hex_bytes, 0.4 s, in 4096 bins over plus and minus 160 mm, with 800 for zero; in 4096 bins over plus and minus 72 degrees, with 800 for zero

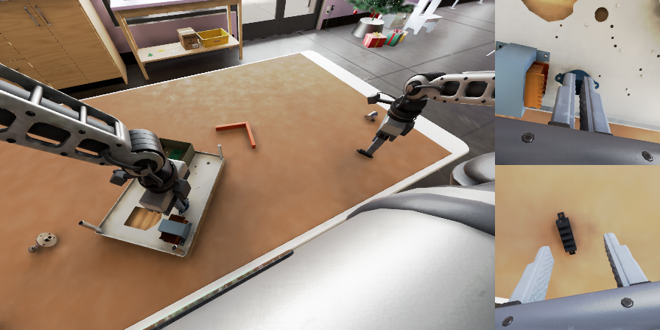R 433 436 401, 0 100 0, 63 0 78, 56. L -174 427 183, 0 100 0, 23 0 97, 7. Base. Head -25 54. Camera 1238, 0 81 59, 100 0 0

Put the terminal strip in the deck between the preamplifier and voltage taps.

8387958567FA8057F98DF7ED805850800800800F45800800800800800
